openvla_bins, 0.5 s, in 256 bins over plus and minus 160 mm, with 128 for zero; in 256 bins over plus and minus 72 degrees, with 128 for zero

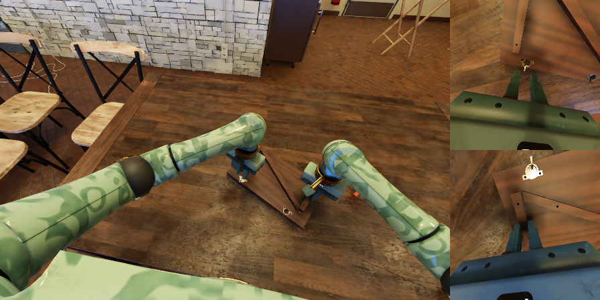R 281 149 614, -1 62 78, -76 -52 40, 13. L 57 78 631, -2 62 79, 75 53 -39, 20. Base. Camera 1396, 0 -61 -79

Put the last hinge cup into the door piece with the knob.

127 132 135 128 128 128 0 128 128 128 128 128 128 46 128 128 128
